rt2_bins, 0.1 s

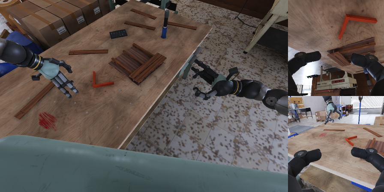R 471 -150 271, 2 100 0, 100 -2 0, 48, tips 0 -33 129, 23 103 129, 0 32 130, -23 103 129. L 482 422 197, 30 -37 -88, 88 46 11, 48, tips 0 33 128, 23 -103 129, 0 -32 130, -23 -103 129. Base. Camera 121 10 698, 51 7 -86, 14 -99 0

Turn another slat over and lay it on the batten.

0 128 128 128 128 128 128 157 128 128 128 128 128 128 128 128 128 128 128 128 126 139 125 123 143 160 158 128 128 128 128 128 128 128 128 128 128 128 128 128 128 128
